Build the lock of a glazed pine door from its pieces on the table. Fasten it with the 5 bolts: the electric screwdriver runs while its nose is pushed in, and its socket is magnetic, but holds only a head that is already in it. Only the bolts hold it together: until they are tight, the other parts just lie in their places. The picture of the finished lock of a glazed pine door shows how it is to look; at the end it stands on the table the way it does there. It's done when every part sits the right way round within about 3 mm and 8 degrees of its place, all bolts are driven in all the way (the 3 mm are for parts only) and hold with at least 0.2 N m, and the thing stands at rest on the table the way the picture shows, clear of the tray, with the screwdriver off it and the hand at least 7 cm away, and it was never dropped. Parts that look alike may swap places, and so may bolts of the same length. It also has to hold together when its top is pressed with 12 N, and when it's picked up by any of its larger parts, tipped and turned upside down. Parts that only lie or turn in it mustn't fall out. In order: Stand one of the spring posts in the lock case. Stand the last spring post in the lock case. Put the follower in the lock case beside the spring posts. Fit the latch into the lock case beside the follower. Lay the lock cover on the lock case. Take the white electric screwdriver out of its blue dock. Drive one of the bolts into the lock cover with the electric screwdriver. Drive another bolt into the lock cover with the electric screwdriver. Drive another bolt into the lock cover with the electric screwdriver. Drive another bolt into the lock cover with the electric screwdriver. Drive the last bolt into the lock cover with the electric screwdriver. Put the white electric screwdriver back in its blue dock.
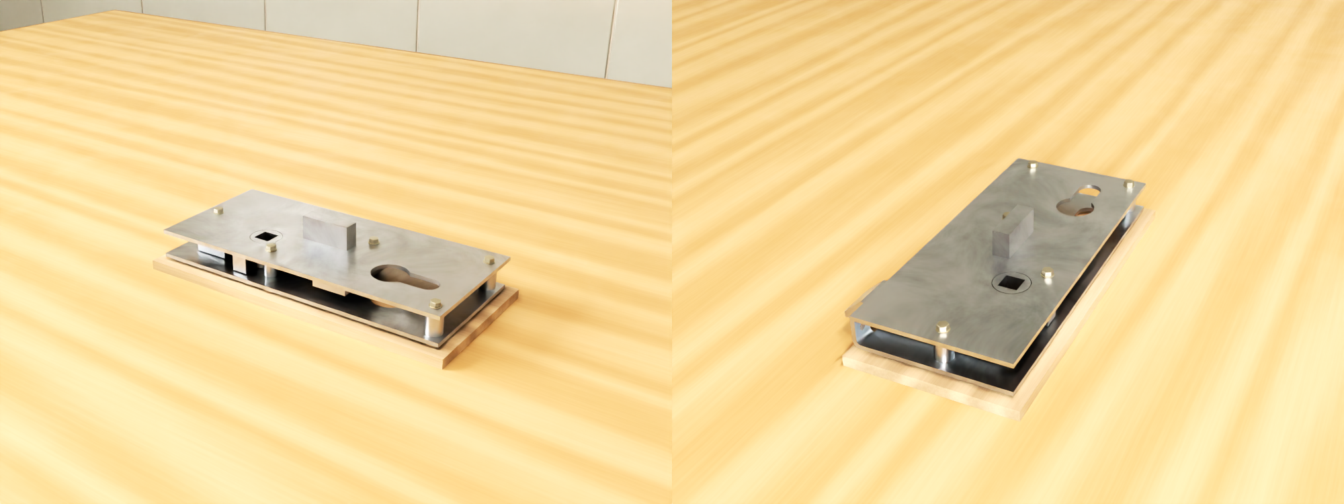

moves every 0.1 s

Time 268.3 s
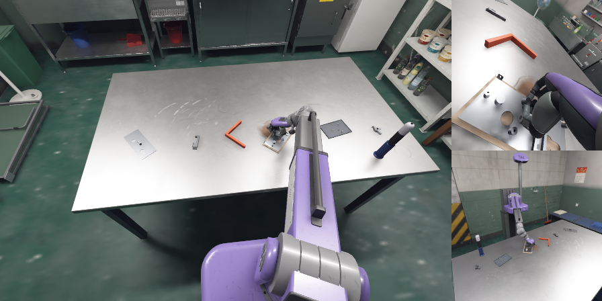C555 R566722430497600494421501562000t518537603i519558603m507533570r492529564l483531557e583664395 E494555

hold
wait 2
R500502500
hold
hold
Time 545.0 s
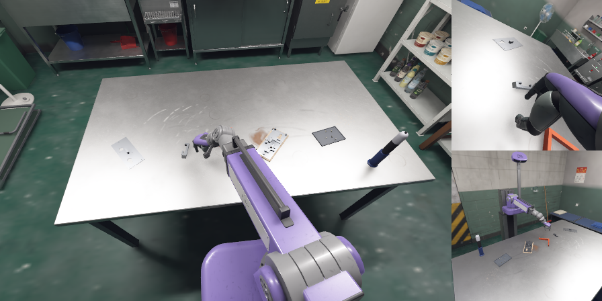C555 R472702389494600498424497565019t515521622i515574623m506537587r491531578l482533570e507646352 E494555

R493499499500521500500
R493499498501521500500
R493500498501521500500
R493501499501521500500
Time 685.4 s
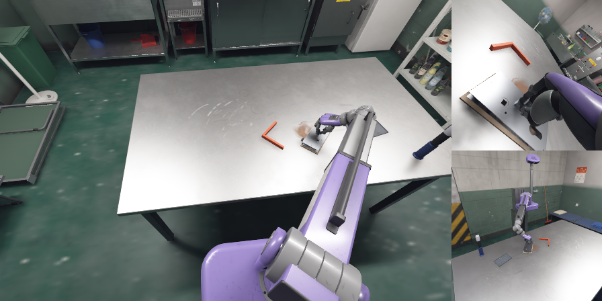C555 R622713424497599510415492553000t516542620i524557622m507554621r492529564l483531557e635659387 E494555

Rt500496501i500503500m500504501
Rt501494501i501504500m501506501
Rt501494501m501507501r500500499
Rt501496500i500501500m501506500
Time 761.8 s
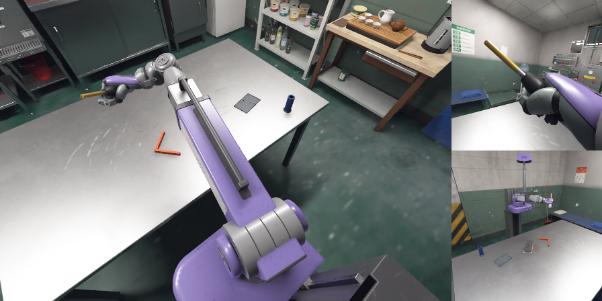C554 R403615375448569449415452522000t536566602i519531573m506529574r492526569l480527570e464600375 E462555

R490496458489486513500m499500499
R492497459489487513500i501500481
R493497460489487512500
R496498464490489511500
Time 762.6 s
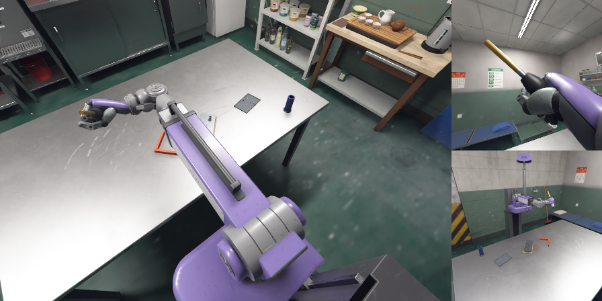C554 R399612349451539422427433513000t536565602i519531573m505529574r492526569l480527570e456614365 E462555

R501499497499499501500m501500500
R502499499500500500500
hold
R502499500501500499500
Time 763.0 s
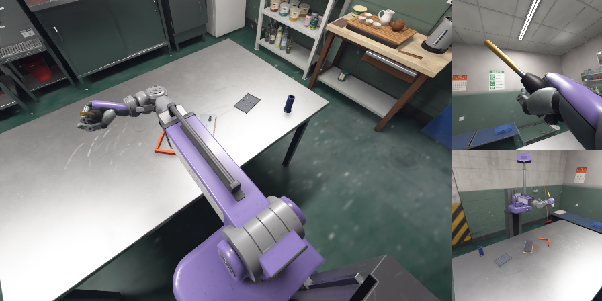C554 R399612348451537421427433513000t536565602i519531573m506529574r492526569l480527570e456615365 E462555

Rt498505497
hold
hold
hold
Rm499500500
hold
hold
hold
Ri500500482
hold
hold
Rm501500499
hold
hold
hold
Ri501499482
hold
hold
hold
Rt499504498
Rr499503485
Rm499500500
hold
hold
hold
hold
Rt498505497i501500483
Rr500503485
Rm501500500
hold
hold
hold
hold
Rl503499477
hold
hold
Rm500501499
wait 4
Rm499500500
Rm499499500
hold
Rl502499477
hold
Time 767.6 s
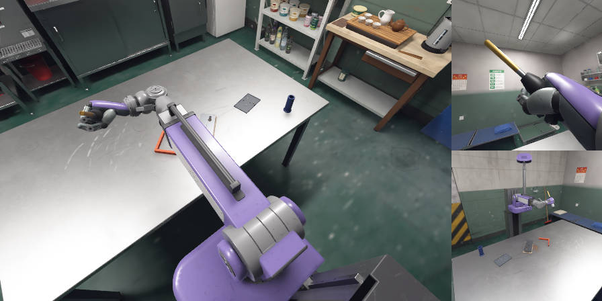C554 R399612348452538421427433513000t535566601i519531573m506529574r492526569l480527570e456615365 E462555

hold
Rm501500499
hold
hold
hold
Ri501499484
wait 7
Ri500500484l503500477
Rt498504496
Rm499500499
hold
Rt499504498
hold
hold
Rl502499477
Rt499504498m501500500
Ri501499484
hold
Rt499504498
hold
hold
hold
hold
hold
hold
Ri501500485
hold
hold
hold
hold
Rm499500499l503500477
Rt498505498
hold
hold
hold
Rt498505497
Rm501500500
hold
Rl502499477
hold
hold
hold
Ri500499485
Rt498505496
hold
hold
Rm500500499
hold
Rt499504498
Ri501499485
B500499500
Rr499503486 B500494500
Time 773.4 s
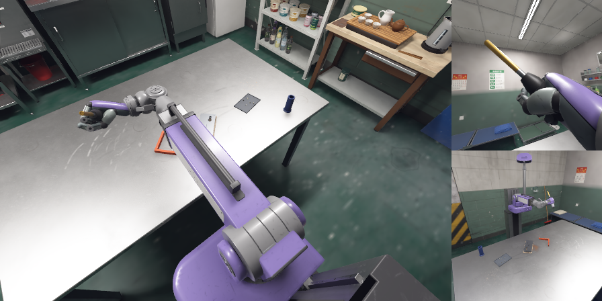C554 R399612348452538421427433513000t536566601i519531573m506529574r492526569l480527570e456615365 E462555

B500486500
B500477500
Rt498504498m499500499 B500468499
B500460499
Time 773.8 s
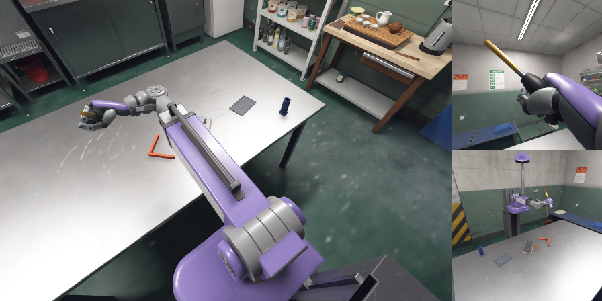C555 R406616348452538421427433513000t536566601i519531573m505529574r491526569l480527570e462618364 E462555

B500453500
B500446500
B500440499
B499435499
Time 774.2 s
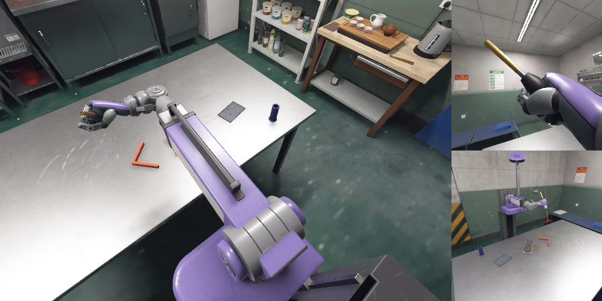C554 R407611350451538421427433514000t536565602i519531573m505529574r491526569l480527570e462613365 E462555

Rm501500500l503500477 B499431499
B500428499
B500427499
Rr500503486 B500425499
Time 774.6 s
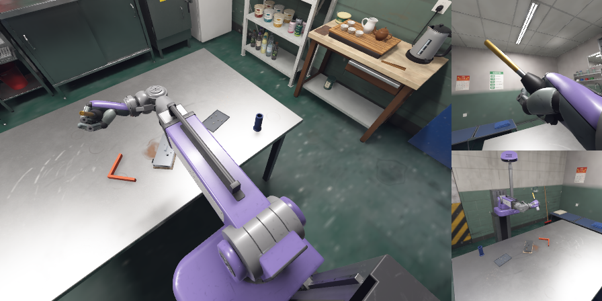C555 R408616349452537421427433513000t536565602i519531573m506529574r491526569l480527570e463619363 E462555

B500425499
B500425499
B499428499
Rm500499499 B499433499
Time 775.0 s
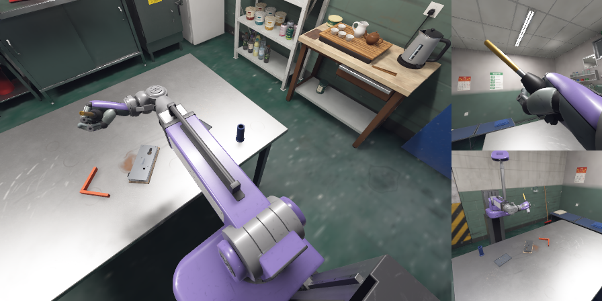C555 R405614348451537421427433514000t536565602i519531573m506529574r492526569l480527570e459617362 E462555

B500437499
Rl502499477 B500441499
B500447500
Rr500503485 B500454500
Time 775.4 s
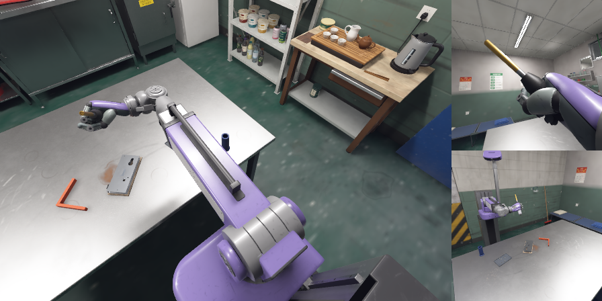C555 R403615346451537421427433513000t536565602i519531573m506528574r492526569l480527570e458618361 E462555

B500462499
B500470499
B500479500
Rm500501500 B500488500
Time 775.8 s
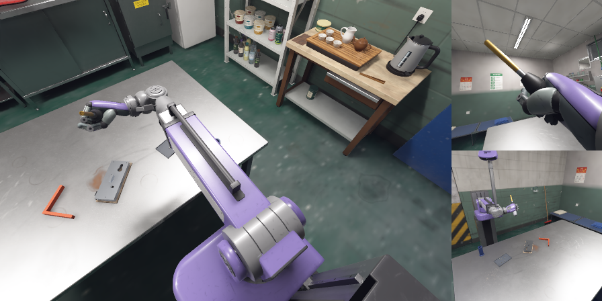C555 R402613347452537421427433513000t536565602i519531573m506528574r492526569l480527570e459616363 E462555

Rt499503498
hold
Ri501499486
hold
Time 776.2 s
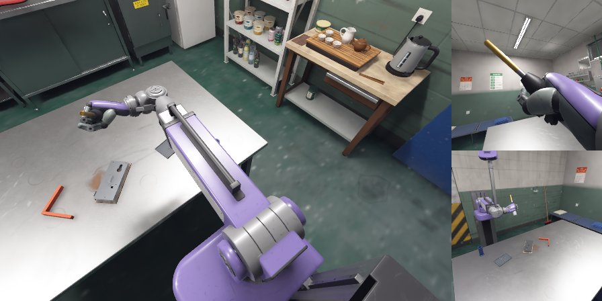C555 R402613347452538421427433513000t536565602i519531573m506529574r492526569l480527570e459616364 E462555

hold
hold
Rt499504498
hold
Ri500499486m499500499
Rt498504498
hold
Rm500499499r499503485l503500477
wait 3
Rm501500499
R501500501501500499500t499505497i501499486
R500504504502500498500
R499511510503500496500l502499477
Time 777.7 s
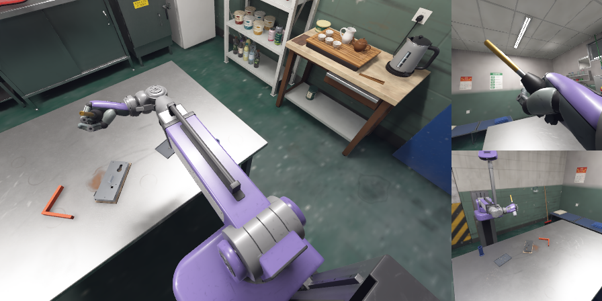C555 R402614347452538421426434513000t536565602i519531573m506529574r491526569l480527570e459616364 E462555

R498521517505500493500r500503485
R498529524506500489500
R499534529508501485500
R501534532510502483500
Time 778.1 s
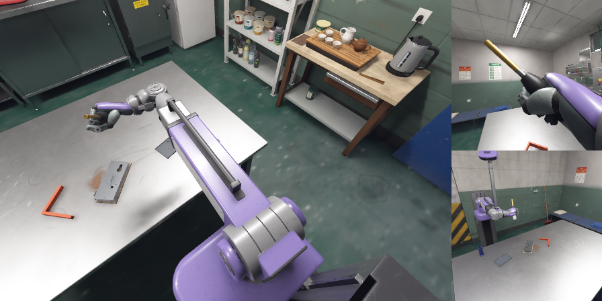C555 R401625355457549424419443509000t536565602i519531573m506529574r492526569l480527570e457619372 E462555

R503532533511503482500
R504528533511503481500m500501500
R505525531511504481500t498505498
R506522528511504481500
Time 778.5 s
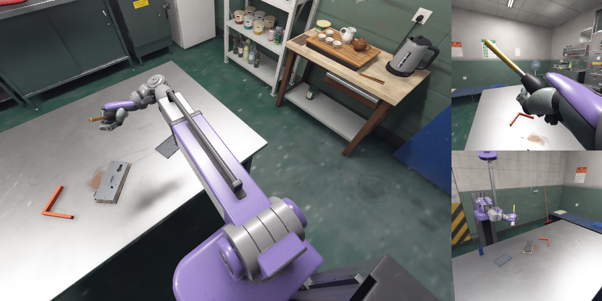C555 R401637368468566432408462506000t536565602i519531573m506529574r492526569l480527570e456617381 E462555

R508521525511504481500
R509520523511504480500
R508519522510505480500
R508517522510505480500l503500477
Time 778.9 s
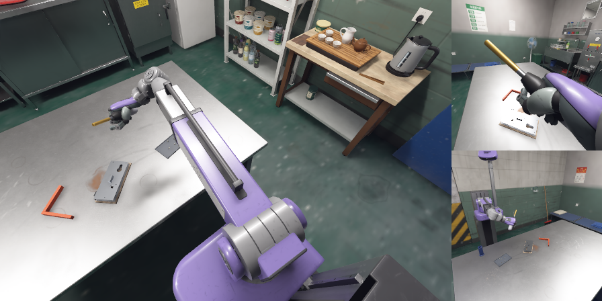C555 R404647377483580442401486508000t536565603i519531573m506529574r492526569l480527570e454614385 E462555

R509515521510504481500m499499499
R511514519509504480500
R511513519509504480500t498505496
R511513519509505480500
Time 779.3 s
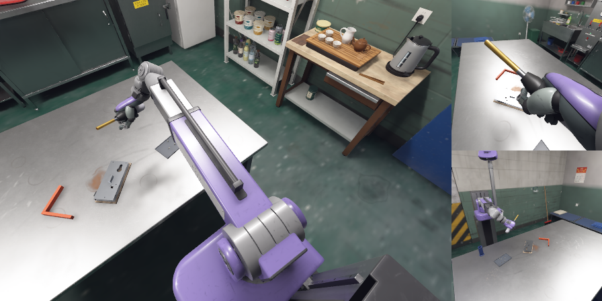C555 R408654385502587452401510514000t536565602i519531573m505529574r492526569l480527570e449610387 E462555

R511513519508505480500
R512513519508505480500
R513513520507504480500
R514515520507504480500t498504498m501500500
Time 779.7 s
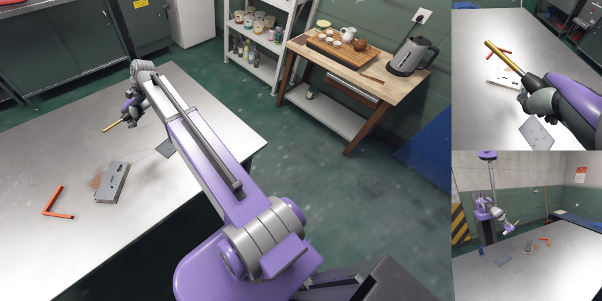C555 R413660393522588459408533522000t536566601i519531573m505529574r492526569l480527570e443609389 E462555

R515517519506505480500
R515518519506505480500
R517519520506506480500l502499478
R518521522506506480500
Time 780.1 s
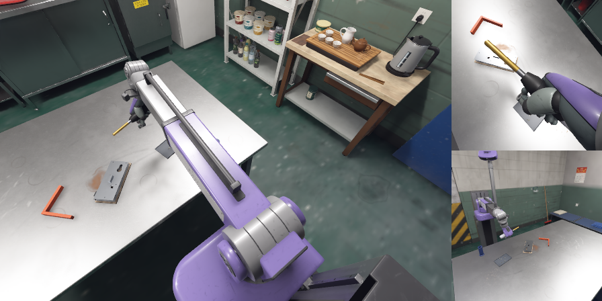C555 R419667401542583462421554531000t536566601i519531573m506529574r492526569l480527570e437612393 E462555

R521524524505506480500
R523526526504506479500t498503498
R526527528504506480500
R529529528503506480500
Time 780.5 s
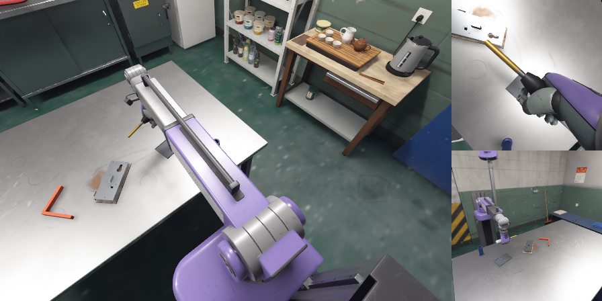C555 R428677410559571462441570540000t536565601i519531573m506529574r492526569l480527570e432621401 E462555

R533529527503506482500
R536531526502506483500
R539534526502506484500
R539535525501505486500
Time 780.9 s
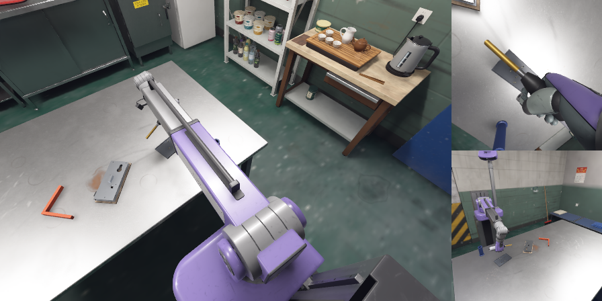C555 R441688421571557458462581546000t535565601i519531573m506529574r492526569l480527570e433634410 E462555

R536532523501504488500l503500477
R530525518501503491500
R522517513501502494500t499503499m499501499
R515511508501501497500
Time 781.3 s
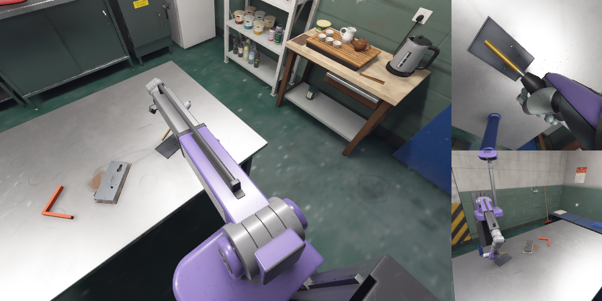C555 R453699428575547454476585547000t536565601i519531573m506529574r492526569l480527570e437646418 E462555

R507505504i500499487
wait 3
Rm501499499
Rt498504498
hold
R501498499500500501500l502499478
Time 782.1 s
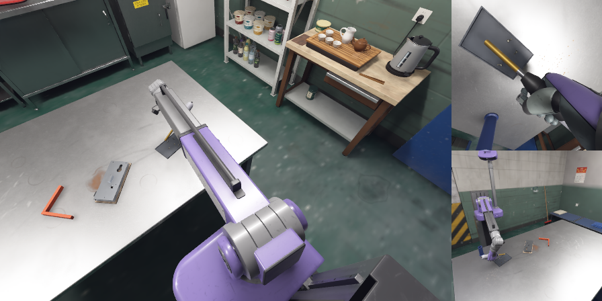C555 R455700429576546454477585548000t536565602i519531573m506529574r492526569l480527570e438648419 E462555

Rt499504497i501499487
hold
Rr499503484
hold
hold
hold
Rm499500500
Rr500503484
hold
Rl503500477
Rt498504498m501500500
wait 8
Rm500500499
hold
hold
hold
Rl502499478
hold
hold
hold
hold
hold
hold
hold
Rm499500499
hold
hold
hold
Rl503500477
Rm501500500
hold
hold
hold
Ri500499488
hold
hold
Rr500502483
hold
hold
hold
Ri501498488
Rm500499499l502499478
hold
hold
hold
hold
hold
Ri501499488m499500499l503500478
hold
hold
Rm500501500
hold
hold
hold
Rm501500499
hold
hold
hold
Rr499503483
hold
Rm500499499
Rl502499478
hold
hold
hold
hold
hold
Rr500503483
Rm499500500l503500478
hold
hold
hold
hold
hold
Rm501500499
hold
hold
hold
Rt499505497
hold
hold
Ri500499488
hold
Rm500501500
Rt498504498
hold
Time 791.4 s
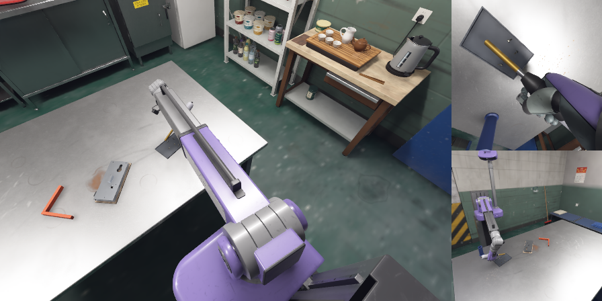C555 R455700429576546454477585547000t536565601i519531574m506529574r492526569l480527570e438647419 E462555

hold
Rl502499478
hold
Rm500499499
hold
hold
Rm499500499
Ri501499488
Rl503500478
hold
hold
Rm501500499
Rt498503498
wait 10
Rt499504498m500499500l502499478
hold
hold
hold
hold
Rm500500499
hold
Rm500501499
Rl503500478
hold
hold
hold
hold
Rm499500500
hold
hold
hold
Rt498504498
Rm501500499
hold
hold
hold
Rl502500479
hold
hold
hold
hold
Rm500499500
hold
hold
hold
Rm500500499
hold
hold
hold
hold
hold
Rm500501499
hold
hold
hold
hold
hold
hold
hold
hold
Rl503500478
Rm500499500
hold
hold
hold
hold
Rt498503498l502499478
hold
hold
Rm500501499
hold
hold
hold
hold
Rt499504498l503500478
hold
hold
Rm499500500r500502482
hold
Rm500499500
hold
Rt498504498
Ri501500488
hold
hold
Rm500500499
hold
Rl502500479
hold
Rm500501499
hold
hold
Ri501499488
Rr499502483
hold
hold
Ri500499488m501500500
hold
Rm500499500
Rt498503498r500503483
hold
hold
Ri501499488
hold
hold
hold
hold
hold
hold
Rm500501500
Rl503500478
Ri501498488
Rm500500499
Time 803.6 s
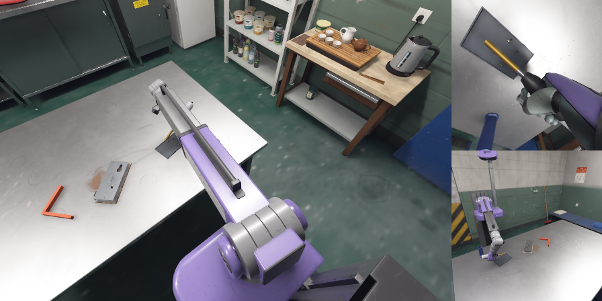C555 R455700429576546454477585547000t536565602i519531573m505529574r492526569l480527570e438647419 E462555

hold
Rt499504498
hold
hold
Rl502499478
hold
hold
hold
hold
Ri501499489m500499499
hold
hold
hold
hold
Rl503500478
hold
hold
hold
Ri500499489
Rm500501500
hold
hold
Rt498504498
hold
Rl502500479
hold
Rm501499499
hold
Ri501499489
hold
hold
Rm499500500
hold
hold
Rm500500499
hold
hold
hold
hold
hold
hold
hold
Rl503500478
hold
hold
hold
Rr500503483
hold
hold
hold
hold
hold
hold
Rl502500479
hold
hold
hold
hold
hold
Rm500501500
hold
hold
hold
hold
Rm500499499
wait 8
Rm501500499
hold
Rt499503498
hold
hold
Rm499500500r499502483
hold
hold
hold
hold
Rl503500478
hold
Rt498504498
hold
Rr500503483
hold
hold
Rm501500499
Rl502500479
hold
hold
hold
hold
Rm499500499
hold
hold
hold
Rm500499499
hold
hold
hold
hold
R501500500
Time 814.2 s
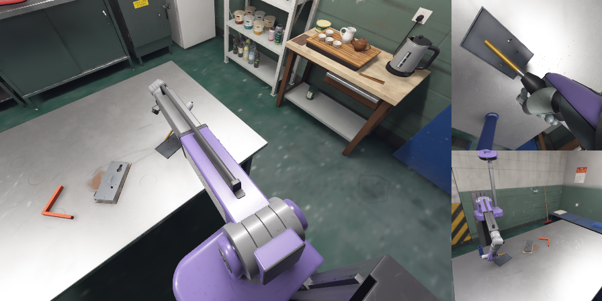C555 R455700429576546454477585547000t536565602i519531573m505528574r492526569l480527570e438647419 E462555

R501502500m501500500
R503507501
R505512501500499501500
R508517502
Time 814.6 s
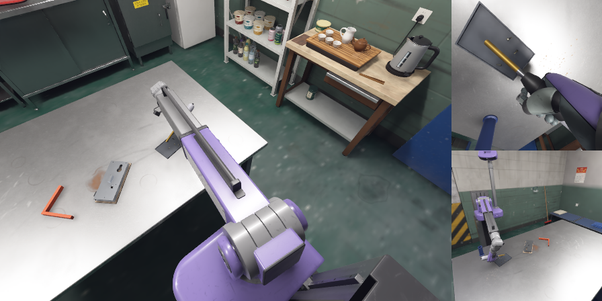C555 R456704429576546454477585547000t536565602i519531573m506528574r492526569l480527570e439650420 E462555

R509520503500499502500
R508520503l503500478
R506518502501499501500m500501499
R503513501501499501500
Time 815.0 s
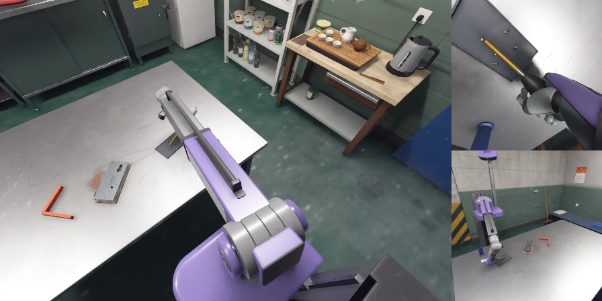C555 R458712431576547455475585547000t536565602i519531573m506529574r492526569l480527570e441657421 E462555

R501509500
R500506499m499500500
R500503499
R500501500
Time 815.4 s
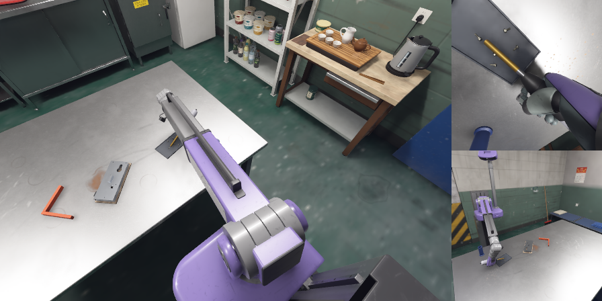C555 R458714431576547455475585546000t536565602i519531573m505529574r492526569l480527570e441659421 E462555

Rl502499478
R500500500
hold
hold
hold
hold
Rm501499499
hold
hold
Rl503500478
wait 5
Rm499500499
hold
Ri501499490
hold
Rm500501500
hold
hold
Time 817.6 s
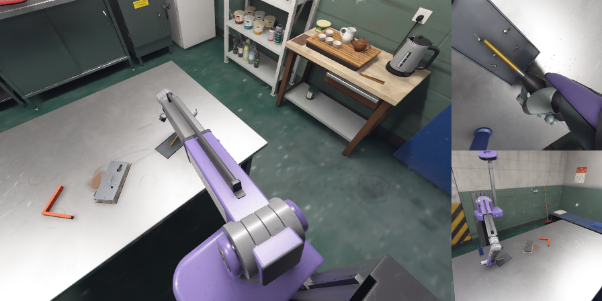C555 R458715431576548455474585546000t536565602i519531573m506529574r492526569l480527570e442660421 E462555

hold
Rm501500499l502500479
hold
hold
hold
hold
Rm500499500
Ri500499490
hold
hold
hold
hold
Rm499500499
hold
Ri501499490
hold
hold
hold
Rm501500499
hold
Rl502500478
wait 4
Rl503500478
Rt498505498
hold
hold
Rt498505497
hold
Rm499500500
hold
hold
hold
Rl502499478
R502498498501502499500t498505496
R503497494502505499500m501501499
R505496488502508499500
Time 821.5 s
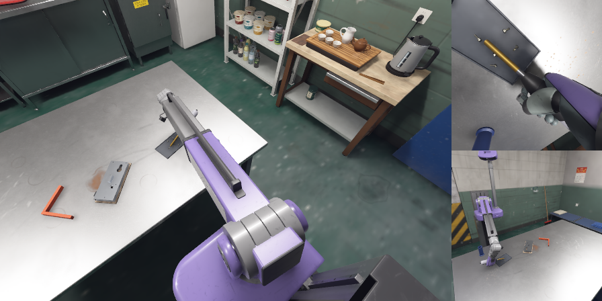C555 R459714430574548452476585548000t536566601i519531573m505529574r492526569l480527570e442659421 E462555

R506495484502511499500
R506496484501511499500
R503497489501507499500t499504498
R500498493m500499500l503500478
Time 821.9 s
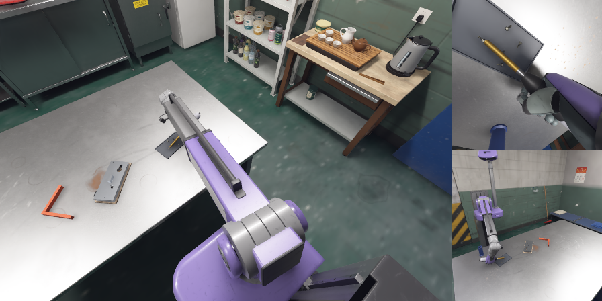C555 R460713424569547445483585551000t536566601i519531574m506529574r492526569l480527570e445659418 E462555

R498499496
R497499496
R496499496t498504498
R495499494m500500499
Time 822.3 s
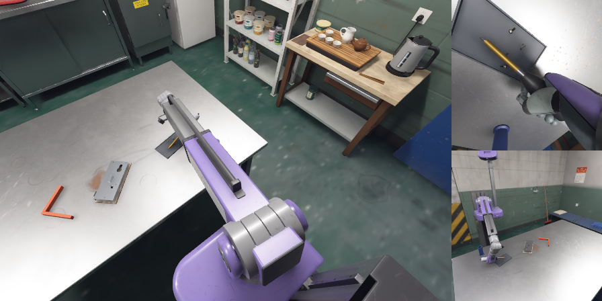C555 R458714423569547445483585551000t536566601i519531574m506529574r492526569l480527570e443659417 E462555

R494498492
R493498491
R493498491
R494499493
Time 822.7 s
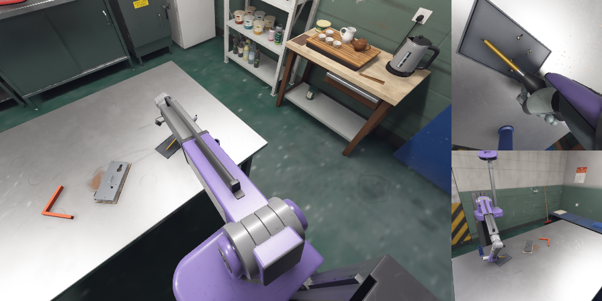C555 R456713420569547445483585551000t536566602i519531574m506529574r492526569l480527570e441659414 E462555

R495499494
R496500496
R496499496
hold
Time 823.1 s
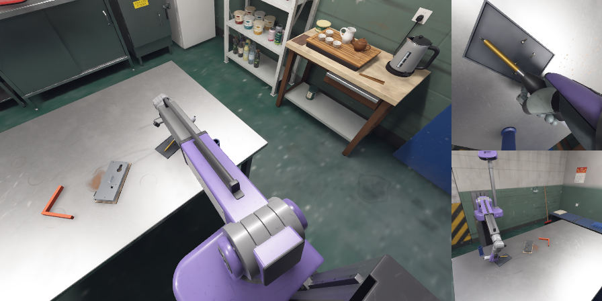C555 R454714418569547445483585550000t536566602i519531573m506529574r492526569l480527570e440659413 E462555

hold
hold
Rl502500479
hold
hold
hold
hold
Rm499500499
hold
hold
hold
hold
hold
Rm501500500
hold
hold
hold
hold
Rt498503498
hold
hold
hold
hold
Rl503500478
hold
Rt499504498
hold
hold
hold
Rt498504498
Rl502499478
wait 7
Rm499500499l503500478
hold
hold
hold
Rt498505498
hold
Rm501500500
Rt498505497
hold
hold
hold
hold
hold
Rl502500479
hold
hold
hold
hold
hold
R500499499
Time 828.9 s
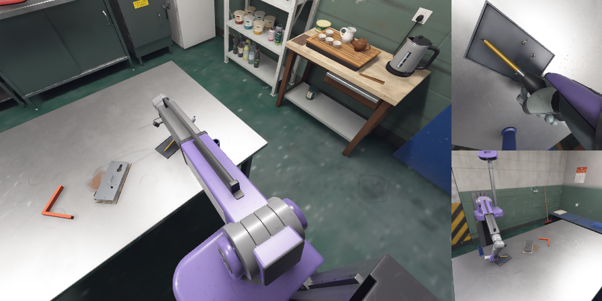C555 R454714418569547445483585550000t536565602i519531574m506529574r492526569l480527570e440659413 E462555

R500498499m500499499
R499498498
R499498498
R498499497
